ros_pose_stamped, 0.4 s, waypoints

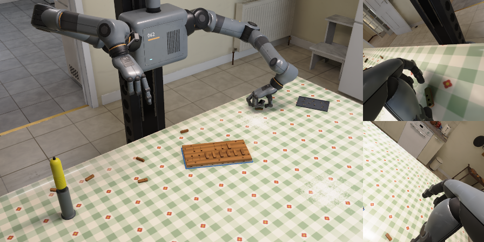R 504 -359 346, 0 0 -100, 100 0 0, 71, tips 17 -13 122, 29 105 124, 6 44 75, -13 40 67. L 438 323 13, 0 -1 -100, 57 82 -1, 29, tips 17 -15 108, 27 -78 109, 6 -44 74, -13 -40 66. Base. Camera 1477 -869 950, -68 48 -55, 59 81 -2
right_pose: {position: {x: 0.5038, y: -0.3595, z: 0.3459}, orientation: {x: 0.708, y: 0.706, z: 0.001, w: 0.000}}
right_gripper: {position: 0.0707}
right_thumb: {thumb_x: 0.0168, thumb_y: -0.0130, thumb_z: 0.1218}
right_index: {index_x: 0.0290, index_y: 0.1049, index_z: 0.1235}
right_middle: {middle_x: 0.0056, middle_y: 0.0436, middle_z: 0.0753}
right_ring: {ring_x: -0.0131, ring_y: 0.0402, ring_z: 0.0669}
left_pose: {position: {x: 0.4384, y: 0.3232, z: 0.0132}, orientation: {x: 0.300, y: 0.954, z: -0.004, w: 0.001}}
left_gripper: {position: 0.0295}
left_thumb: {thumb_x: 0.0173, thumb_y: -0.0149, thumb_z: 0.1079}
left_index: {index_x: 0.0268, index_y: -0.0779, index_z: 0.1088}
left_middle: {middle_x: 0.0056, middle_y: -0.0438, middle_z: 0.0744}
left_ring: {ring_x: -0.0131, ring_y: -0.0401, ring_z: 0.0663}
base: {forward: 0.0000, left: 0.0000, turn_left: 0.000}

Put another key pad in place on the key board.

right_pose: {position: {x: 0.5039, y: -0.3596, z: 0.3459}, orientation: {x: 0.708, y: 0.706, z: 0.001, w: 0.000}}
right_gripper: {position: 0.0709}
right_thumb: {thumb_x: 0.0168, thumb_y: -0.0126, thumb_z: 0.1220}
right_index: {index_x: 0.0291, index_y: 0.1050, index_z: 0.1235}
right_middle: {middle_x: 0.0056, middle_y: 0.0434, middle_z: 0.0750}
right_ring: {ring_x: -0.0127, ring_y: 0.0401, ring_z: 0.0675}
left_pose: {position: {x: 0.4378, y: 0.3230, z: -0.0054}, orientation: {x: 0.300, y: 0.954, z: -0.004, w: 0.001}}
left_gripper: {position: 0.0283}
left_thumb: {thumb_x: 0.0173, thumb_y: -0.0147, thumb_z: 0.1079}
left_index: {index_x: 0.0267, index_y: -0.0776, index_z: 0.1088}
left_middle: {middle_x: 0.0056, middle_y: -0.0441, middle_z: 0.0739}
left_ring: {ring_x: -0.0132, ring_y: -0.0400, ring_z: 0.0664}
